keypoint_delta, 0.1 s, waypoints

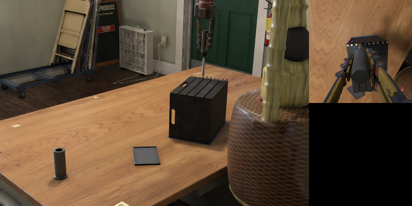R 226 425 1931, 1 100 -1, 90 -1 -43, 30. Base. Camera 778, 0 34 94, 100 -1 0

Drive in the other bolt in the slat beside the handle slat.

R500503499513500495487500508 B500501500
